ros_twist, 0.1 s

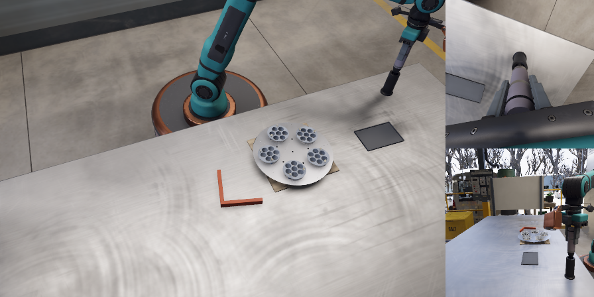R 245 721 184, 0 0 -100, -81 59 0, 33. Base. Camera 1384 87 1046, -63 -1 -78, -2 100 0

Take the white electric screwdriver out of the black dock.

twist: {linear: {x: 0.000, y: -0.001, z: 0.201}, angular: {x: 0.00, y: 0.00, z: 0.00}}
gripper: {position: 0.001}
cmd_vel: {linear: {x: 0.000, y: 0.000}, angular: {z: 0.00}}
